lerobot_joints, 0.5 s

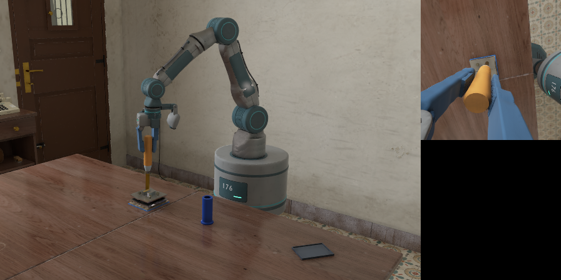R joints 26 16 115 -3 48 -82, 445 -212 979, 0 -5 -100, -85 53 -3, 32. Torso joints 142. Base. Camera 1752 979 1505, -79 -55 -27, -57 82 1
{"j1.pos": 25.7, "j2.pos": 16.4, "j3.pos": 114.8, "j4.pos": -3.3, "j5.pos": 47.9, "j6.pos": -81.7, "grip.pos": 36, "t1.pos": 141.5, "forward.pos": 0.0, "left.pos": 0.0, "turn_left.pos": 0.0}

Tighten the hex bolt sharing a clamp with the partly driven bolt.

{"j1.pos": 27.8, "j2.pos": 17.2, "j3.pos": 113.4, "j4.pos": -0.7, "j5.pos": 49.4, "j6.pos": -85.6, "grip.pos": 0, "t1.pos": 141.5, "forward.pos": 0.0, "left.pos": 0.0, "turn_left.pos": 0.0}
